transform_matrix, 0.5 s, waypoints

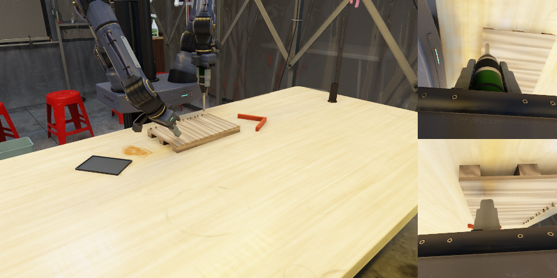R 446 -156 58, -7 61 -79, -99 -12 0, 0. L 290 83 175, 0 0 -100, 100 3 0, 38. Base. Camera 1322 -703 477, -72 57 -40, 62 78 0
right matrix: 0.098 -0.992 -0.075 0.446 -0.783 -0.123 0.610 -0.156 -0.614 -0.001 -0.789 0.058; gripper: 0.000
left matrix: -0.026 1.000 0.000 0.290 1.000 0.026 -0.001 0.083 -0.001 0.000 -1.000 0.175; gripper: 0.038
base: 0.000 0.000 0.000

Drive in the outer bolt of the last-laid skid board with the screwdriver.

right matrix: 0.100 -0.992 -0.074 0.446 -0.784 -0.124 0.609 -0.156 -0.613 -0.002 -0.790 0.054
left matrix: -0.026 1.000 0.000 0.290 1.000 0.026 -0.001 0.079 -0.001 0.000 -1.000 0.173; gripper: 0.028
